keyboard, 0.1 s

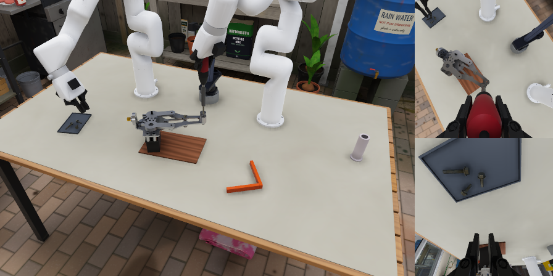R -534 768 1144, 42 89 -18, 46 -4 89, 15. L -11 504 1023, -23 93 29, 78 -1 63, 37. Camera 881, 0 64 77, 100 0 0

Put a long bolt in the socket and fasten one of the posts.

R> a5 f3 i3 e5 j1 L> x9
